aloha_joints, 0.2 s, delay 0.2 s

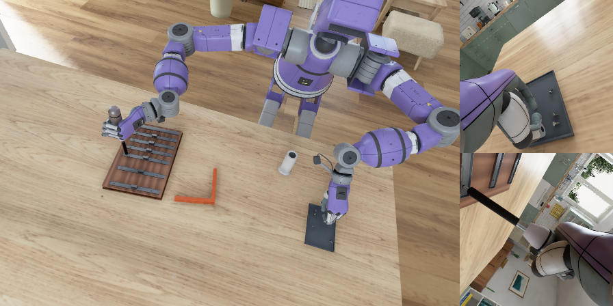R joints 79 78 -54 98 -9 -60 6, 578 -608 165, 17 -98 -6, 98 17 -5, 0, tips 35 64 102, 20 38 68, 5 36 68, -9 33 62. L joints 133 43 -116 114 45 -70 98, 570 154 23, 5 2 -100, -98 -22 -5, 1, tips 18 -35 106, 18 -59 108, 6 -43 74, -10 -40 66. Torso joints 285. Base. Camera 1077 -156 902, -59 -5 -81, -26 96 13
[2.328, 0.750, -2.016, 1.987, 0.778, -1.215, 1.708, 0.01, 0.018, -0.035, 0.106, 0.018, -0.059, 0.108, 0.006, -0.043, 0.074, -0.010, -0.040, 0.066, 1.382, 1.365, -0.938, 1.708, -0.158, -1.052, 0.111, 0.00, 0.035, 0.064, 0.102, 0.020, 0.038, 0.068, 0.005, 0.036, 0.068, -0.009, 0.033, 0.062, 0.285, 0.000, 0.000, 0.000]

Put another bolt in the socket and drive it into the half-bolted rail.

[2.328, 0.750, -2.016, 1.988, 0.777, -1.215, 1.709, 0.01, 0.018, -0.035, 0.106, 0.018, -0.058, 0.107, 0.006, -0.043, 0.074, -0.010, -0.040, 0.066, 1.381, 1.360, -0.938, 1.704, -0.156, -1.050, 0.113, 0.00, 0.035, 0.066, 0.101, 0.021, 0.046, 0.057, 0.006, 0.043, 0.060, -0.010, 0.042, 0.054, 0.285, 0.000, 0.000, 0.000]
